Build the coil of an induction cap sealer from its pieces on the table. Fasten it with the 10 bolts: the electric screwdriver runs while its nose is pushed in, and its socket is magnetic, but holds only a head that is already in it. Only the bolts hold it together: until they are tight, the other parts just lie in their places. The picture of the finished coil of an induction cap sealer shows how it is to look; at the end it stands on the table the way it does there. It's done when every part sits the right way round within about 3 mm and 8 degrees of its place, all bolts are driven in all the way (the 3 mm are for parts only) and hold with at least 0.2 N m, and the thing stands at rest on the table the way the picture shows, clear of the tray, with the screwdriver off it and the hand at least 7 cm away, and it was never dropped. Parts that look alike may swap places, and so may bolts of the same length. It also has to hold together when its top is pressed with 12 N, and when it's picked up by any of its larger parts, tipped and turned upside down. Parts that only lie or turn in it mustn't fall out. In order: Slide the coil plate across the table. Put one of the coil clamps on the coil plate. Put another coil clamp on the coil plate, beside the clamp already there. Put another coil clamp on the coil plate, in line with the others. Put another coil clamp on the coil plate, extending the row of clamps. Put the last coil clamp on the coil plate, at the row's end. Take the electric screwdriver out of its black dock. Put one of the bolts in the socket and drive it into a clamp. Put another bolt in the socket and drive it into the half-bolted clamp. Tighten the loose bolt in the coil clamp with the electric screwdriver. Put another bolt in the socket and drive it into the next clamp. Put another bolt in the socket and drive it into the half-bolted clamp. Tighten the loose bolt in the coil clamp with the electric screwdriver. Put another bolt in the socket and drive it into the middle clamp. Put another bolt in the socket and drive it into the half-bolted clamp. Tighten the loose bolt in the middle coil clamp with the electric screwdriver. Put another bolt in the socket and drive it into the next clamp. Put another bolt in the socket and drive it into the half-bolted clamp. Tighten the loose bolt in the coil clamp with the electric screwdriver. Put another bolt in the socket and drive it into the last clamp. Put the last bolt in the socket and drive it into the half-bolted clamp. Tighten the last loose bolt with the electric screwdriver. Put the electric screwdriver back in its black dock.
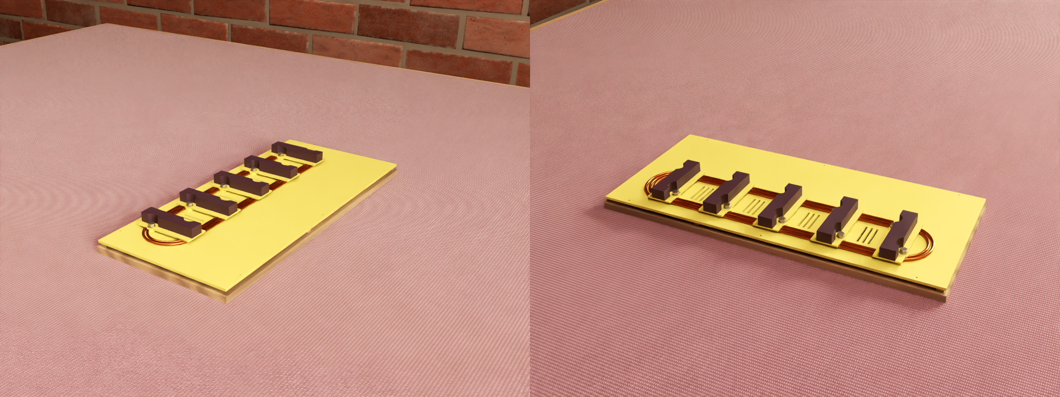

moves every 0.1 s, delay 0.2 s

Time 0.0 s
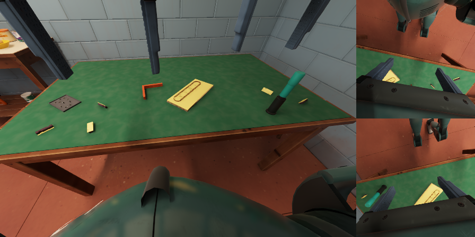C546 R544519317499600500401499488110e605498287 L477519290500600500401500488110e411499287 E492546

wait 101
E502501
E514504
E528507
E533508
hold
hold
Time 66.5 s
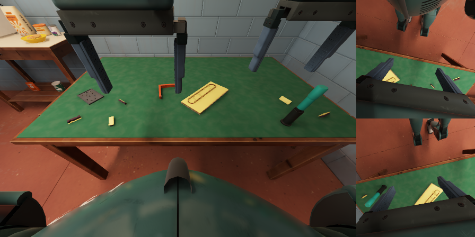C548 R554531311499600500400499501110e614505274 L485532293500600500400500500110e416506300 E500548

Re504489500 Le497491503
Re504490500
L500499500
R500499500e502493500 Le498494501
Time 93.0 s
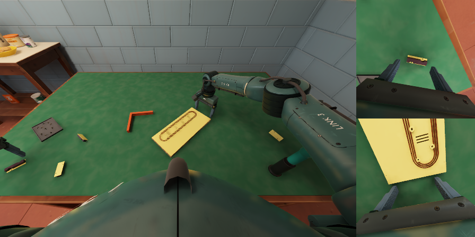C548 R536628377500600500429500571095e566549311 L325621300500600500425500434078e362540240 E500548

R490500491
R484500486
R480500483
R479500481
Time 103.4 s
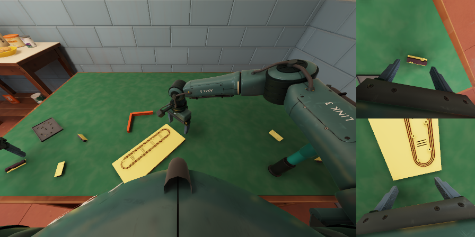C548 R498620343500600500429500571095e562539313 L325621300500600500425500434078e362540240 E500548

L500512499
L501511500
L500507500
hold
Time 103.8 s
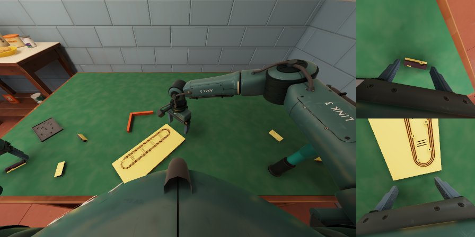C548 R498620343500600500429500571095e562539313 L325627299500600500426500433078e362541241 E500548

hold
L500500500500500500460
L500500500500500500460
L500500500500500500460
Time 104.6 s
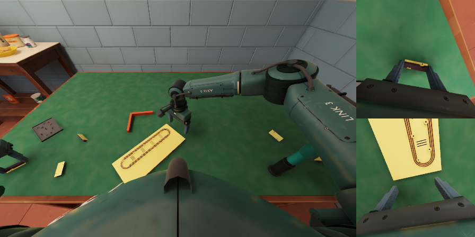C548 R498620343500600500429500571095e562539313 L325629299500600500426500433058e362542242 E500548

L500500500500500500490
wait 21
R500496500 L500496500
R500487500 L500487500
R503479500500503500483 L503478500500499500500
R509475499500508500500 L508472501500497500500
R519479499500514500500 L516473503500494500500
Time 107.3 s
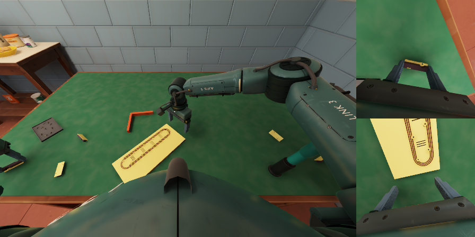C548 R498616343500600500430500571095e562538312 L325625299500600500426500433058e362541241 E500548

R529489498500522500500 L528481505500490500500
R535496498500529500500 L538490506500487500500
R538500497499531500500 L544496507500485499500
R540501498499532500500 L548500507500484499500
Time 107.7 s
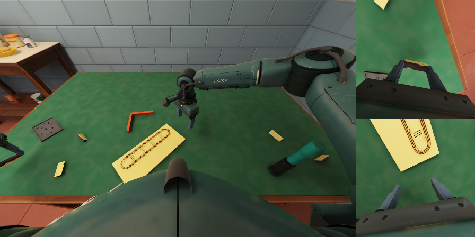C548 R508609343500600501450499587078e571532311 L334615300499600500434499425058e362538235 E500548

R539502498500531500500e530494488 L549500507500484499500
R539502498500532500500 L550500508500483500500
R538502497500532500500 L549500508500483500500
R540502497500532500500 L549500508500483499500
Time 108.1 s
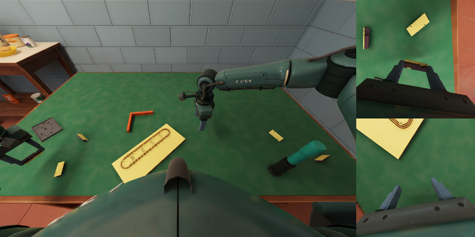C548 R525609342499600501496499600078e585530306 L355614303500600500454500411058e362536232 E500548

R540502498500532500500 L549500508500483499500
R539502498500531500500 L548500508500484499500
R539502498499532500500 L549500508500484500500
R539502498499532500500e522498482 L549499508500483500500
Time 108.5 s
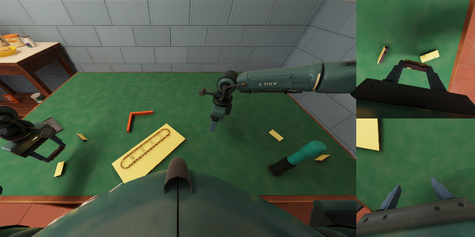C548 R542610341499600501543500590078e598529299 L376614307500600500477500403058e362537235 E500548

R539503498500531499500 L548499508500483499500
R538502497500532499500 L547499508500483499500
R539502497500532500500 L547499507500483500500e505508530
R539502498500531500500 L548499507500484500500
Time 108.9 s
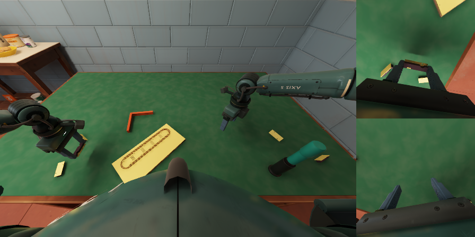C548 R559611339500600501580500560078e608529291 L397614310500600500502500400058e363541244 E500548

R539502497500531500500 L548499508500484500500
R539502497500532499500 L548500507500483499500e512511538
R539501498500532499500e514503480 L548499507500483499500
R539501497500532500500 L547498508500483500500e518510539
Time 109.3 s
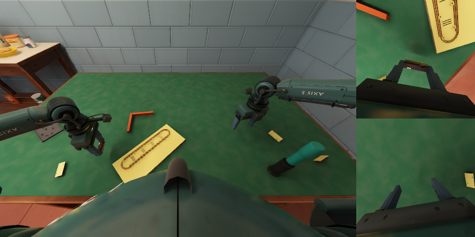C548 R577614337499600501599500517078e618531281 L419615310500600500527500404058e367547255 E500548

R539501497500531500500 L548499507500484500500
R540504497499531500500 L549501507500484500500
R539502499500531500500 L549499508500483500500
R539502498500532500500 L546501508500484500500
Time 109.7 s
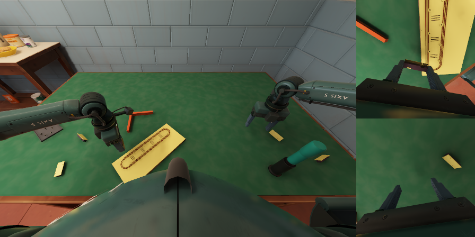C548 R593612337500600500595500468078e622531273 L439613316500600500549500413058e374550275 E500548

R540502497500532500500 L541502507501486500500
R539502497500531500500 L533506505501489499500
R537503498500530499500 L521513503500493499500
R531506498500525499500 L510516502500496500500
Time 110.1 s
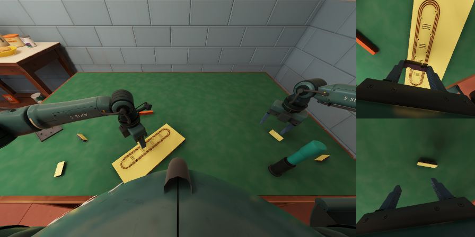C548 R611613335500600501569501428078e625533266 L458614319500600500567500426058e387555291 E500548

R521512499500517500500 L503515501
R511515499500509500500 L500511500
R504514500
R501510500 L500501500
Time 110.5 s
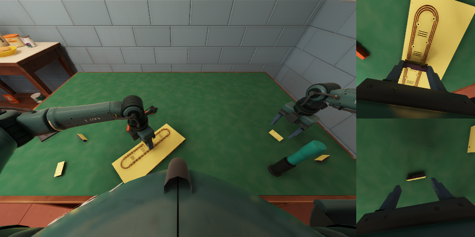C548 R622617334500600500542500409078e626535264 L462620319500600500571500430058e392559294 E500548

R500505500500500500500
hold
hold
hold
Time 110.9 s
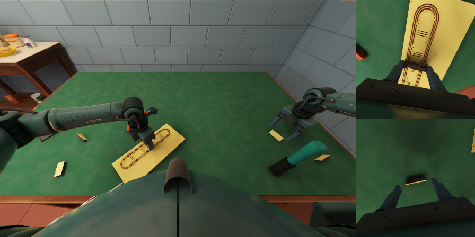C548 R623621334500600500541500409078e626537265 L462621319500600500571500430058e392560294 E500548

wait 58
L499502500
L499504500499499500500
L499506500
L500506500
L500505500
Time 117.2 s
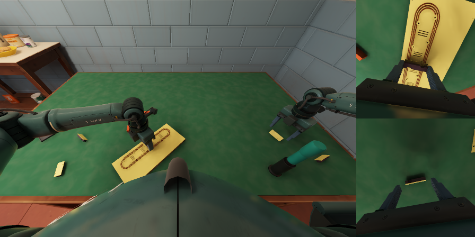C548 R623621334500600500541500409078e626537265 L462622319500600499571500430058e392560294 E500548

L500504500
L500503500
L500502500
L500501500
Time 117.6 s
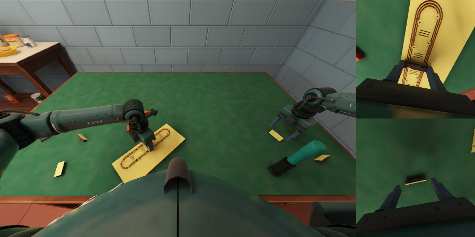C548 R623621334500600500541500409078e626537265 L462624320500600499572500430058e392561293 E500548

hold
hold
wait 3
Le500509496
hold
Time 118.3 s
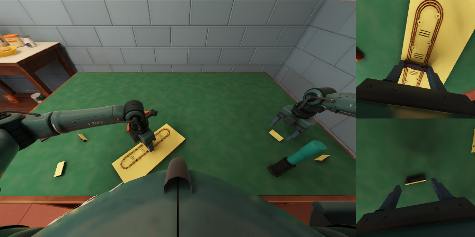C548 R623621334500600500541500409078e626537265 L462624320500600499572499430058e392561293 E500548

L500501500
hold
hold
hold
hold
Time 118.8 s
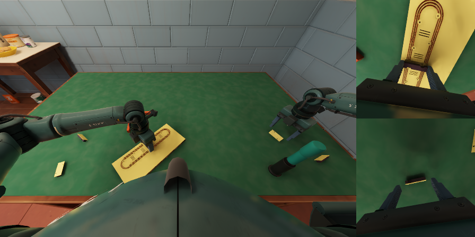C548 R623621334500600500541500409078e626537265 L462625320500600499572499430058e392564292 E500548

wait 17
L500499500
L500498500
hold
L501499499
L501500499500501499500
L501501500
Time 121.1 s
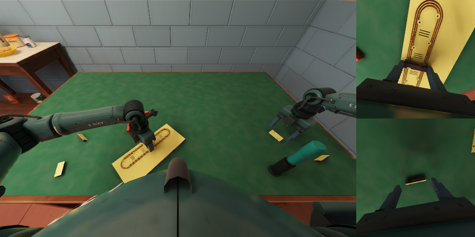C548 R623621334500600500541500409078e626537265 L462624320500600499572499430058e392563292 E500548

L500502500500500500500
L500502500
hold
hold
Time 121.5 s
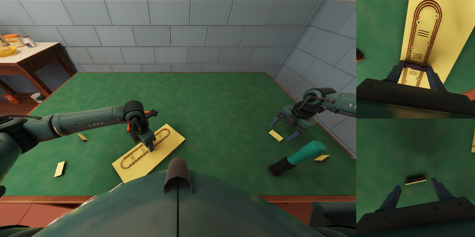C548 R623621334500600500541500409078e626537265 L462625319501600499571499430058e392564292 E500548

hold
hold
Le500507497
hold
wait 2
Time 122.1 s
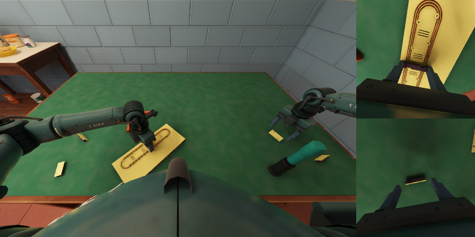C548 R623621334500600500541500409078e626537265 L462625319500600499571499430058e392565292 E500548

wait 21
L500500500500500500515
L500500500500500500514
hold
hold
hold
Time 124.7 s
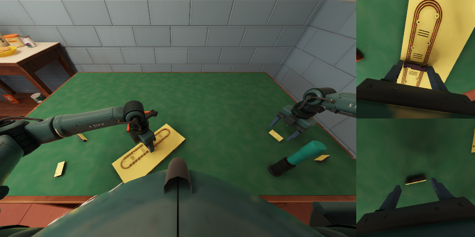C548 R623621334500600500541500409078e626537265 L462625319500600499571499430068e392565292 E500548

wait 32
R500502500
R500507501
R499511501
R499512501
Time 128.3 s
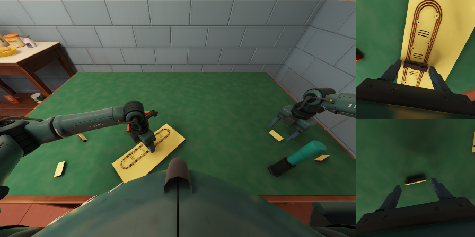C548 R623622334500600500541500409078e626537265 L462625319500600499571499430072e392565292 E500548

R500512500
R500510500
R500508500
hold
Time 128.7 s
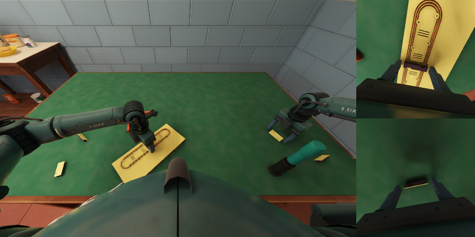C548 R623627335500600500541500409078e625538267 L462625319500600499571499430072e392565292 E500548

hold
R500500500500500500460
R500500500500500500460
R500500500500500500460
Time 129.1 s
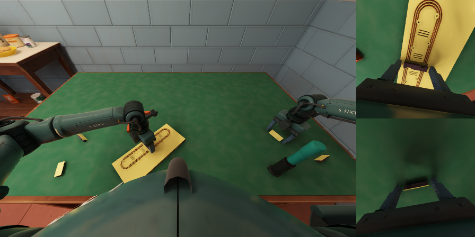C548 R623628335500600500541500409078e625539268 L462625319500600499571499430072e392565292 E500548

R499500500500500500460
R500500500500500500490
R500500500500499500490
R500500500500500500490
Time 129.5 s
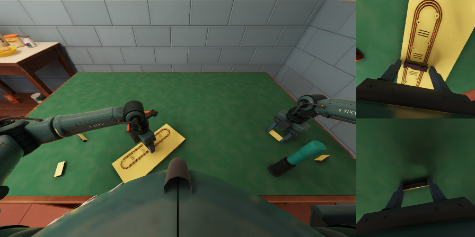C548 R622628335500600500541500409058e625539268 L462625319500600499571499430072e392565292 E500548

hold
hold
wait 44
R500494500 L500495500
R500484500 L500487500
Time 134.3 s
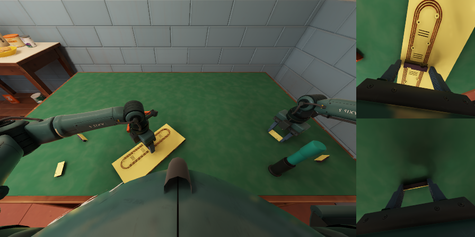C548 R622628335500600500541500409058e625539268 L462625319500600499571499430072e392565292 E500548

R498473500500499500500 L501476500500499499500
R496465499500497501500 L502467500499498497460
R487464498500493503500 L504463501496495494460
R476469496500488506500 L508463503493492489460
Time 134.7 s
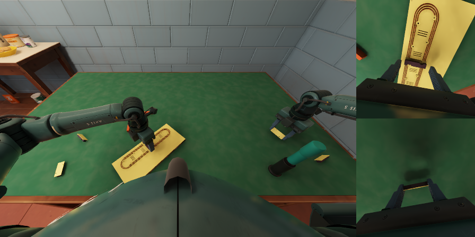C548 R622622335500600500542500409058e626537265 L463619319501600499572499430072e392563292 E500548

R464476496501482509500 L511465504489488485500
R455482495502477511500 L514468505486486482500
R450485493503474512500 L515468506484484481500
R449486493504475513500 L515469506483484482500
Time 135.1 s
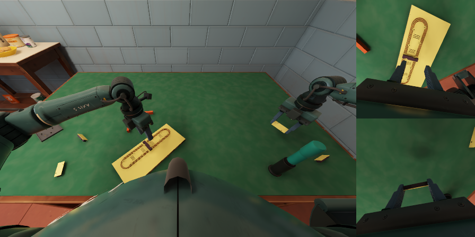C548 R612608333492600501557505418058e627535261 L466603320517598490578481440044e390559292 E500548

R449485493506475513500e500497500 L514467506482485482500
R449485493507475513500 L515466506480486482500e503505501
R449485493508475513500e499498502 L514466507479487483500
R449486493509475514500 L514466507478488484500
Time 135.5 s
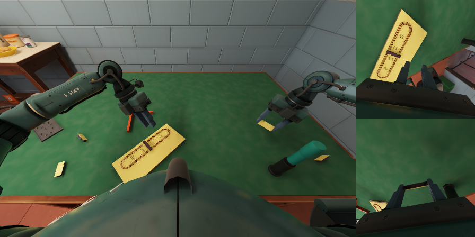C548 R591602331474597501581522446058e628534260 L472589323546585474579447468031e389559291 E500548

R449484493511476513500 L515467506479490485500
R449484493512477513500 L515471504479491486500
R449484493513477513500 L516478501482493489500
R450484494514478513500 L517488498488496492500
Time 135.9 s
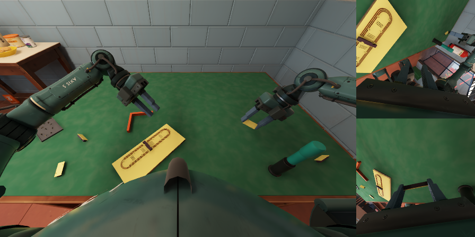C548 R568596328456590501588543482058e627534262 L478575326570560461566425502031e392562293 E500548

R451485494515479513500e495499511 L519497494493498495500
R451485493515480513500 L520503492496499498500
R451484493516481513500 L516506492498499499500
R451484493518481513500 L512505493
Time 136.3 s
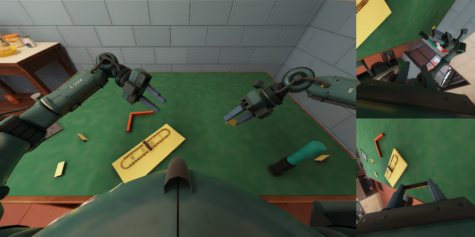C548 R546589325439580501578559522058e626535266 L486568325579542456555420522031e395565294 E500548

R450484493519482513500 L507504495
R451485494520483513500 L503502498
R451485493520484513500e488505521
R452485493520485512500
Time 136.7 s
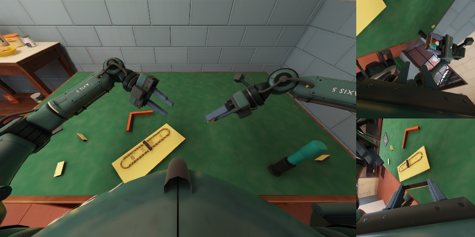C548 R525581322426567501555560558058e622536273 L491570322580541456554420524031e396567294 E500548

R457488495517489510500
R464493497511493507500
R473495499506497504500
R482498499503499502500
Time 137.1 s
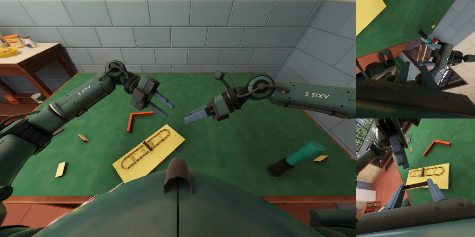C548 R505577318415553500529547583058e617540282 L492572320580541457554420525031e398568291 E500548

R490500499
hold
hold
hold
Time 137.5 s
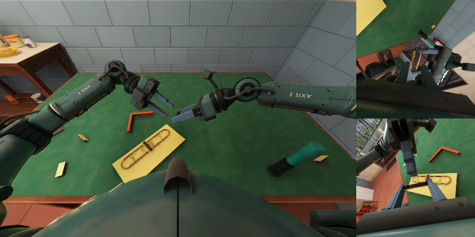C548 R496576318413549500525543587058e613541288 L492572320581541457554420525031e398568291 E500548

hold
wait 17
L502501499
L506504496500500501500
L509506494
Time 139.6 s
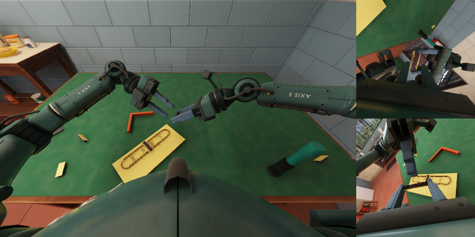C548 R496576318413550500525543587058e613541288 L492572320581541457554420525031e398568291 E500548

L509506495
L508505496
L507504496
L505503497
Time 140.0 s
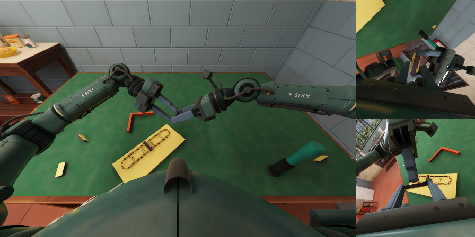C548 R496576318413550500525543587058e613541288 L496574318580542457555420525031e399569291 E500548

L503502498
hold
hold
L500500500500500501469
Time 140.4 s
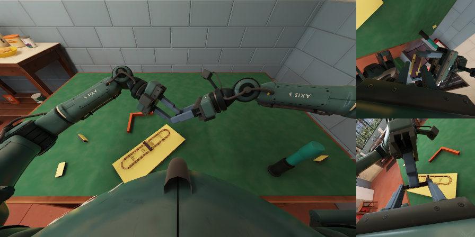C548 R496576318413550500525543587058e613541288 L498576317580542457555420525031e399570291 E500548

hold
hold
hold
hold
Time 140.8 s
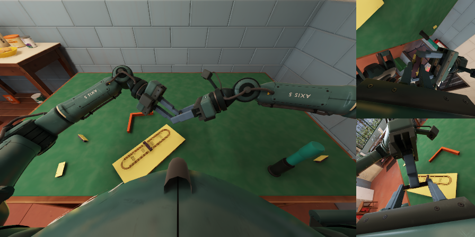C548 R496576318413550500525543587058e613541288 L498576317580542457556421525014e399570291 E500548

hold
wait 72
R500500500500500500521
hold
hold
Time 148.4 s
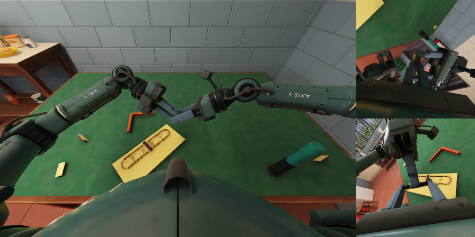C548 R496576318413550500525543587059e612541288 L498576317580542457556421525012e400570291 E500548

hold
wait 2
R504497500 L497498502
R512493500 L490494505
R522490501498501499503 L482493508500500501500
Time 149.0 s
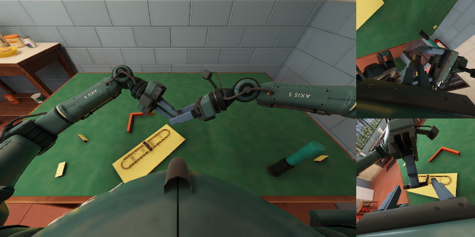C548 R496576318413550500525543587079e612541288 L498576317580542457556421525012e399570291 E500548

R531490502494503498500 L475496509499499505500
R537494505489507496496 L473504506499497511500
R541503509482512493500 L473518498499494519500
R542510511477516491500 L474530492499491525500
